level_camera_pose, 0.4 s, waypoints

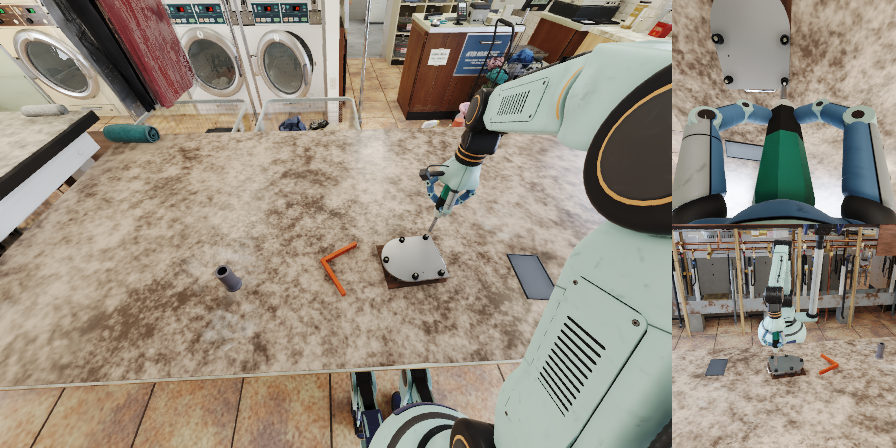R 291 449 417, -1 100 -2, 38 2 92, 29, tips 0 -23 132, 19 9 132, -19 12 132. Base. Camera 639, 0 78 62, 100 0 0
R573612354499600498538502592029t500500500i500500500m500500500 B500500500

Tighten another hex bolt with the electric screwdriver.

R571615354499600498538502592014t500518487i474486478m524487480
